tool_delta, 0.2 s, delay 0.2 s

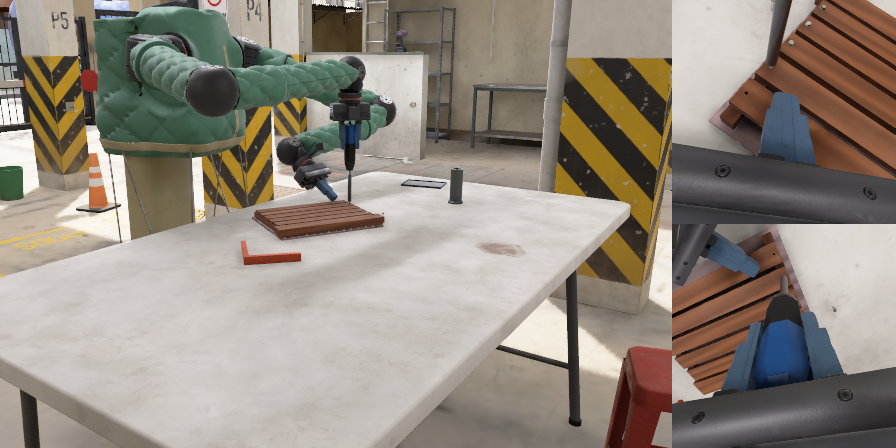R 40 263 1814, 0 100 0, 97 0 26, 31. L -12 421 1833, 64 58 -51, -62 0 -78, 0. Base. Camera 470, 0 27 96, 100 0 0

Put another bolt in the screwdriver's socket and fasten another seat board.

R501500508500500500469 L500500500 B500500500
